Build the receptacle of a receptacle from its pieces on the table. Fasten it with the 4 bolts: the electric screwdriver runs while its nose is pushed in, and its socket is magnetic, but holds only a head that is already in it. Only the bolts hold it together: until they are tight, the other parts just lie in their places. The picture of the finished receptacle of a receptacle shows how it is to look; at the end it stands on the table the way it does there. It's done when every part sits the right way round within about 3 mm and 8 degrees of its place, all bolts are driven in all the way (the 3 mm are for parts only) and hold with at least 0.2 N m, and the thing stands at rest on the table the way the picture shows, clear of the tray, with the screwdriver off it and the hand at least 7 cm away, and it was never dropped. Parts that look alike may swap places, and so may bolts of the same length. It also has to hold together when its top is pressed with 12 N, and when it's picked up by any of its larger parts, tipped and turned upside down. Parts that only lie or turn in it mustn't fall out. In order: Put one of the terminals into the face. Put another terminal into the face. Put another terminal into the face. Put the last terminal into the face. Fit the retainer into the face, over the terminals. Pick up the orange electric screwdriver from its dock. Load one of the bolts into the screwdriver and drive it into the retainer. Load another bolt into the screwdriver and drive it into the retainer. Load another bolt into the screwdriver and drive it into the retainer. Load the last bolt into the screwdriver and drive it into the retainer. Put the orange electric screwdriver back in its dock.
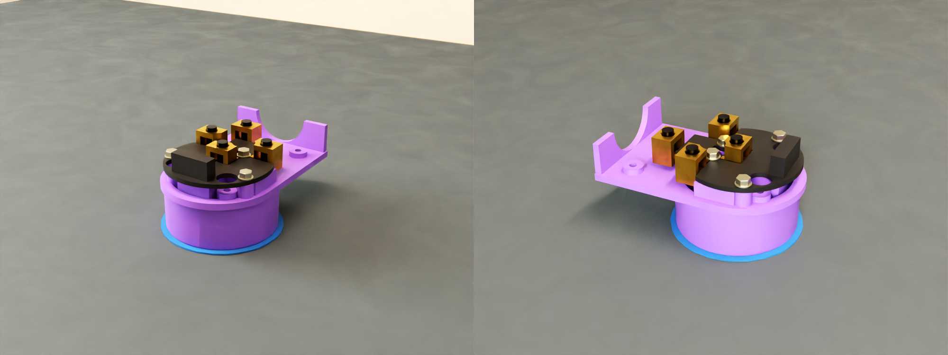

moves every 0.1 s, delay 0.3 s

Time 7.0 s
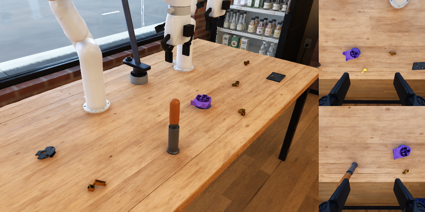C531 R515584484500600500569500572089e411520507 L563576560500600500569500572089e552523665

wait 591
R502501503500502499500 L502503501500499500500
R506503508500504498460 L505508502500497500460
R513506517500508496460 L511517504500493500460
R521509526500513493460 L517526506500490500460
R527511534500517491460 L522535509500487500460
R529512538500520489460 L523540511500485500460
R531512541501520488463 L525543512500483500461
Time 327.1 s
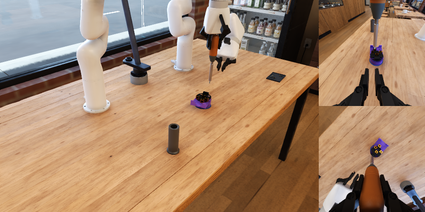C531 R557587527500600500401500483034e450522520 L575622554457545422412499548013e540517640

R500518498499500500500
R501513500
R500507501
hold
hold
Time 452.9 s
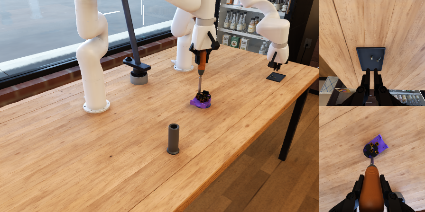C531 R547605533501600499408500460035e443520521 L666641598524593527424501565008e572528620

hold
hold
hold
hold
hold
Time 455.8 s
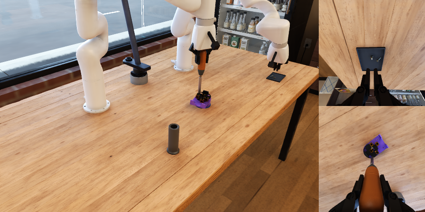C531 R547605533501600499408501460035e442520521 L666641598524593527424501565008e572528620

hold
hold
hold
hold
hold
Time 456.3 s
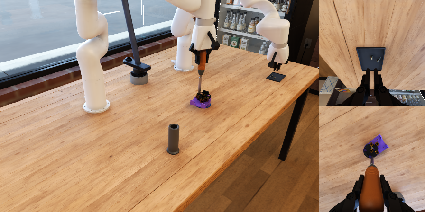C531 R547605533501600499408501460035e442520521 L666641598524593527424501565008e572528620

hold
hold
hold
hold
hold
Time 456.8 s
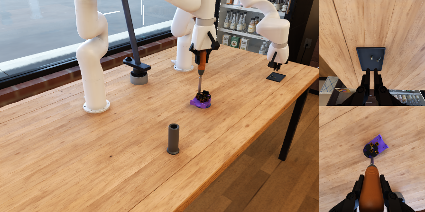C531 R547605533501600499408501460035e442520521 L666641598524593527424501565008e572528620

hold
hold
hold
hold
hold
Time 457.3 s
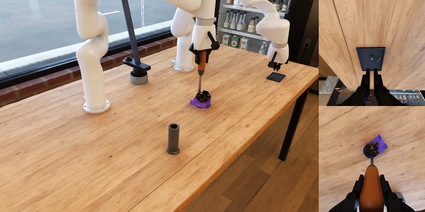C531 R547605533501600499408501460035e442520521 L666641598524593527424501565008e572528620

hold
hold
hold
hold
hold
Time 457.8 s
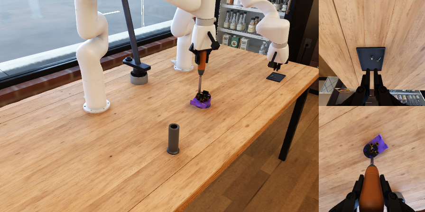C531 R547605533501600499408501460035e443520521 L666641598524593527424501565008e572528620

hold
hold
hold
hold
hold
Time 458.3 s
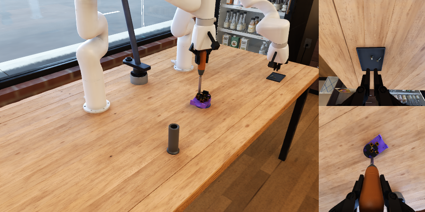C531 R547605533501600499408501460035e443520521 L666641598524593527424501565008e572528620

hold
hold
hold
hold
hold
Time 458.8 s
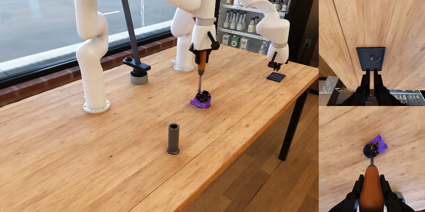C531 R547605533501600499408501460035e443520521 L666641598524593527424501565008e572528620

hold
hold
hold
hold
hold
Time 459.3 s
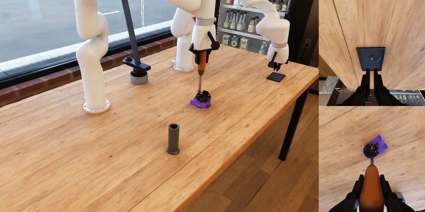C531 R547605533501600499408501460035e443520521 L666641598524593527424501565008e572528620

hold
hold
hold
hold
hold
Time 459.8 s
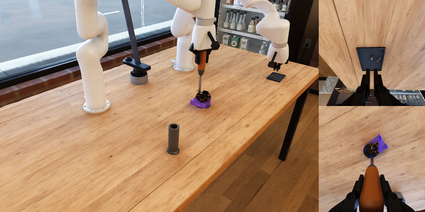C531 R547605533501600499408501460035e443520521 L666641598524593527424501565008e572528620

hold
hold
hold
R500499500
R499498500
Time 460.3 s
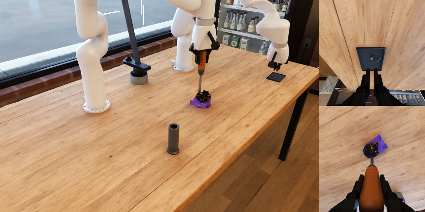C531 R547605533501600499408501460035e443520521 L666641598524593527424501565008e572528620

R499497500
R500496500
R500495500
R500494500
R500494501499500500500
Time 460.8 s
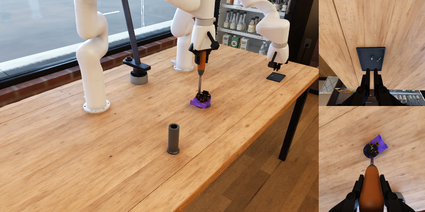C531 R547605533502600499409501460035e442519521 L666641598524593527424501565008e572528620

R500496503498500500500
R500498504497499499500
R500498504497499499500
R499498504497500499500
R499497505497500499500
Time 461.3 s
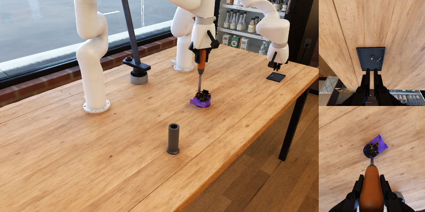C531 R547604533501600497409500460035e442519521 L666641598524593527424501565008e572528620

R499498505497500499500
R500498502497501499500
R500498502
hold
R500498501499499500500
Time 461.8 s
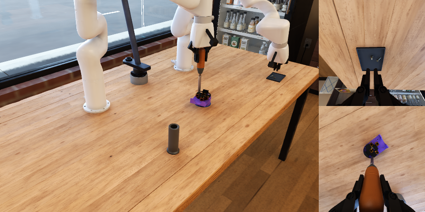C531 R546604535503600492409499459035e441519522 L666641598524593527424501565008e572528620

hold
hold
hold
hold
hold
hold
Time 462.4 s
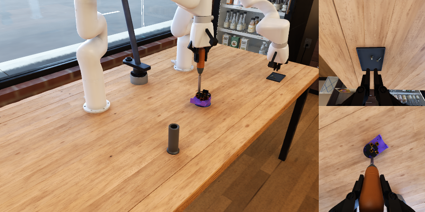C531 R546604536503600491409499459035e442519522 L666641598524593527424501565008e572528620

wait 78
R500499500
R500500500
R500502500
R500502500
R500501500
R500500500
R499500500
R499501500
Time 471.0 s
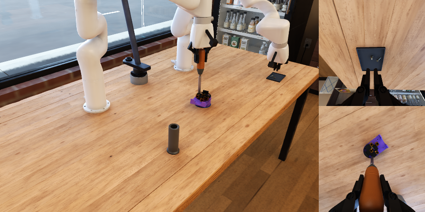C531 R546605536503600491409499459035e442519522 L666641598524593527424501565008e572528620

hold
R500499500
hold
hold
hold
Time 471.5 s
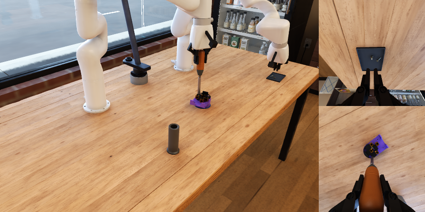C531 R546606536503600491409499459035e442520522 L666641598524593527424501565008e572528620

hold
hold
hold
hold
hold
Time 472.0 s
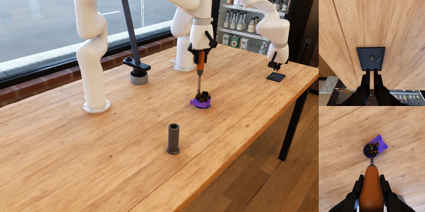C531 R546606536503600491409499459035e442520522 L666641598524593527424501565008e572528620

hold
hold
hold
hold
hold
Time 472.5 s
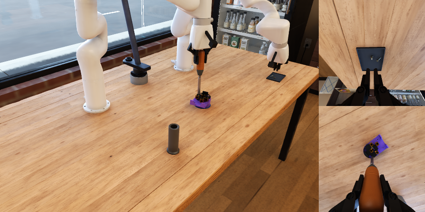C531 R546606536503600491409499459035e442519522 L666641598524593527424501565008e572528620

hold
hold
hold
hold
hold
hold
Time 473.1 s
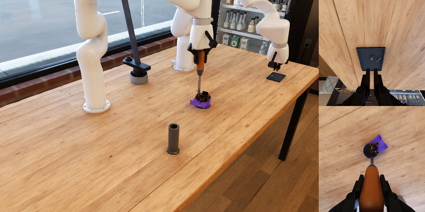C531 R546606536503600491409499459035e442519522 L666641598524593527424501565008e572528620

hold
hold
hold
hold
hold
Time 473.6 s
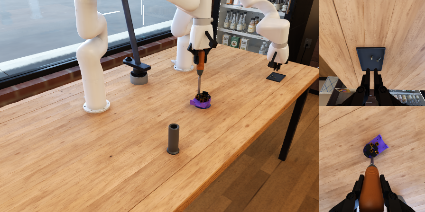C531 R546606536503600491409499459035e442519522 L666641598524593527424501565008e572528620

hold
hold
hold
hold
R500499500499500500500
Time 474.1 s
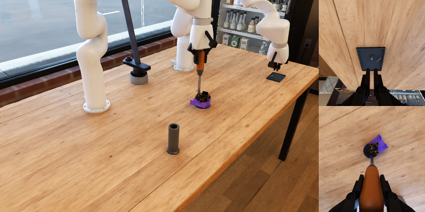C531 R546606536503600491409499459035e442519522 L666641598524593527424501565008e572528620

hold
hold
hold
hold
hold
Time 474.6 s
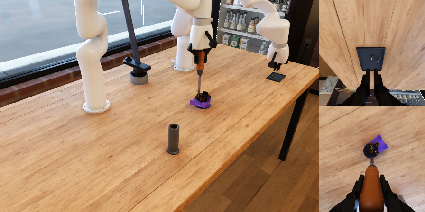C531 R546606536503600491409499459035e442520522 L666641598524593527424501565008e572528620

hold
hold
hold
hold
hold
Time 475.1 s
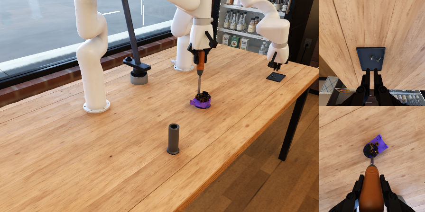C531 R546606536503600491409499459035e442520522 L666641598524593527424501565008e572528620

hold
hold
hold
hold
hold
hold
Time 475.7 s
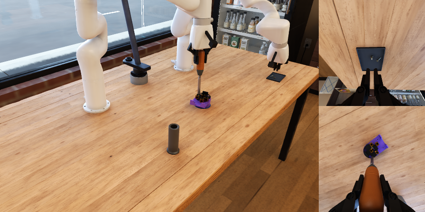C531 R546606536503600491409499459035e442520522 L666641598524593527424501565008e572528620

hold
hold
hold
hold
R500499500498501500500
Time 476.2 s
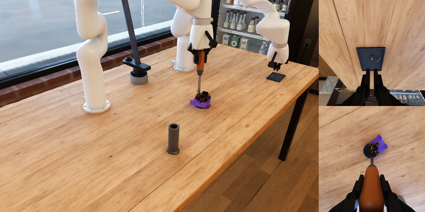C531 R546606536503600491409499459035e442520522 L666641598524593527424501565008e572528620

hold
hold
R500499499499500500500
hold
hold
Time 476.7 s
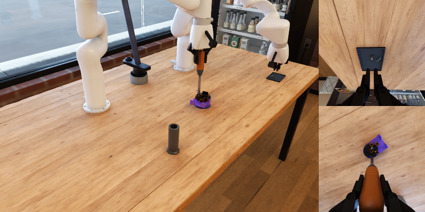C531 R546606536503599490409499460035e442520522 L666641598524593527424501565008e572528620

hold
hold
hold
hold
hold
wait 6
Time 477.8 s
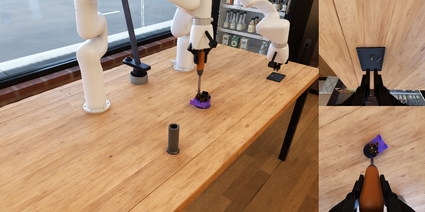C531 R546606536503600490409499460035e442520522 L666641598524593527424501565008e572528620

hold
hold
hold
hold
hold
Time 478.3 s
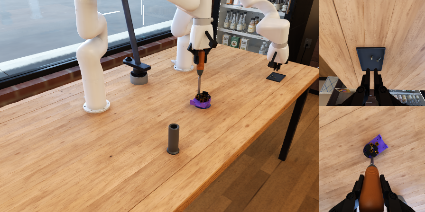C531 R546606536503600491409499460035e442520522 L666641598524593527424501565008e572528620

hold
hold
hold
hold
hold
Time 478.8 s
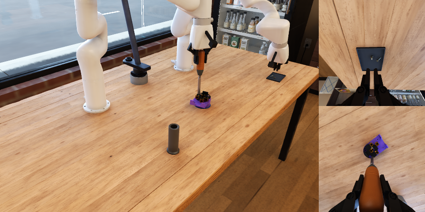C531 R546606536503600491409499460035e442520522 L666641598524593527424501565008e572528620

hold
hold
hold
hold
hold
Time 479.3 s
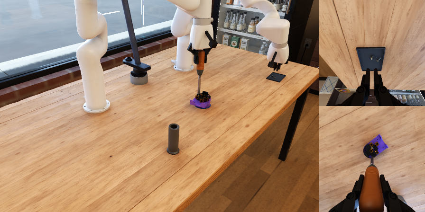C531 R546606536503600491409499460035e442520522 L666641598524593527424501565008e572528620

hold
hold
hold
hold
hold
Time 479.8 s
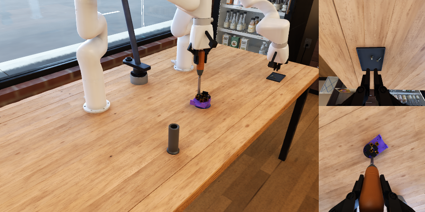C531 R546606536503600491409499460035e442520522 L666641598524593527424501565008e572528620

hold
R500499499 L499500499
L494500496499501503500
R501499498500500500500 L486500492499502506492
R502499497 L476498485497503510500
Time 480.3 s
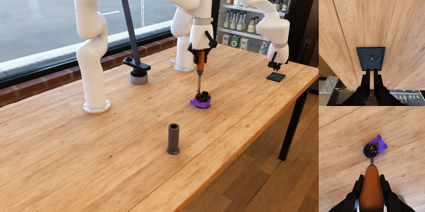C531 R546606536503600490409499460035e442520522 L666641598524593527424501565008e572528620

R502499496501500500500 L466498478496504514500
R501499496501500500500 L459497474495504518500
R501499495501500500500 L455497472494505520500
R501499495501500500500 L455497472493505520500
R501499495502500500500 L453496471492506520500
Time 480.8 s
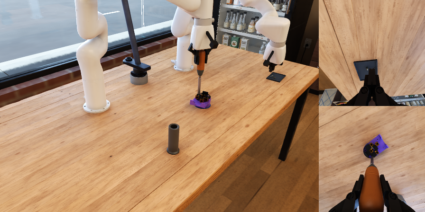C531 R546606535502600493409499459035e443520522 L654640591509597522428491569000e570527622

R501499495502500500500 L452497472492505520500
R501499496 L453498473492505519500
R501499498500500500500 L452498471491505519500
R501499497 L451498472490505519500
L452496473489504519500
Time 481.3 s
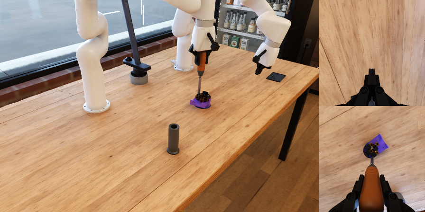C531 R547606533501600498409500459035e443520521 L630639576477597510441478578000e568526622

L452496472489504519500
L453496472488504519500
L454496471488504519500
L454497471487504518500
L452497470487503518500
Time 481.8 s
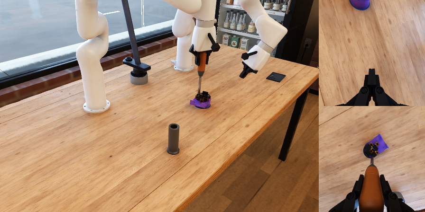C531 R547606532500600500409500459035e443520520 L605637561447585496456476587000e568526621

L454497472487502517500
L454496473486502517500
L454496472485501517500
L454498473486501517500
L457501476488501515500
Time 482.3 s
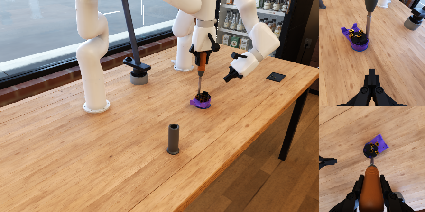C531 R547606532500600500409500459035e443520520 L581635546424562484468485594000e572529619

L464503480489500511500
L474507486493499507500
L481510491496499504500
L489509495
L495506498
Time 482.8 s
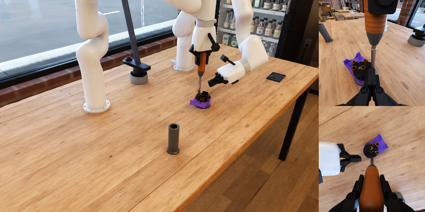C531 R547606532500600500409500459035e443520520 L560635534411537475472499596000e578534615

L499503499
hold
hold
hold
hold
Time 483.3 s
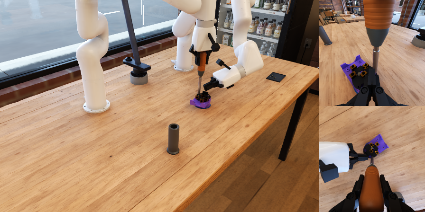C531 R547606532500600500409500459035e443520520 L555638532410535473471500596000e580537612

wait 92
L500501500
L500502499
L500504498
L500505498
L500505500
L500503500
L500503500500500500500
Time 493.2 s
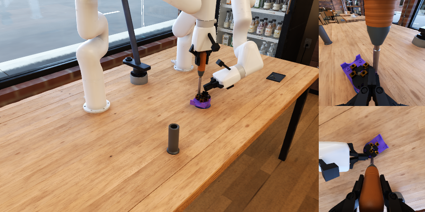C531 R547606532500600500409500459035e443520520 L555639532410535473471500596000e581537612

hold
hold
L500502500
hold
hold
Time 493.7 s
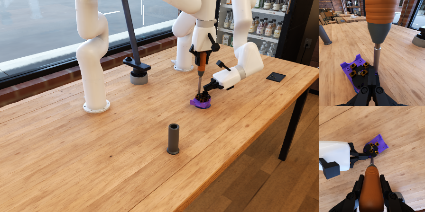C531 R547606532500600500409500459035e443520520 L555640532410534473472500596000e581538611

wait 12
R500499500
hold
R500497501
R500494501
R500489501
R500485501
R500480501
R500474501
R502471501
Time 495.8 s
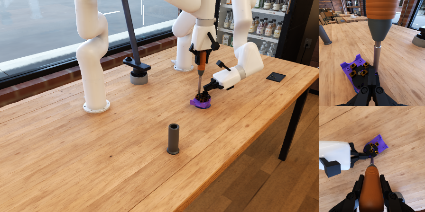C531 R547604532501600499409500460035e442520521 L555640532410534473472500596000e581538611

R500477501
R500487501
hold
hold
hold
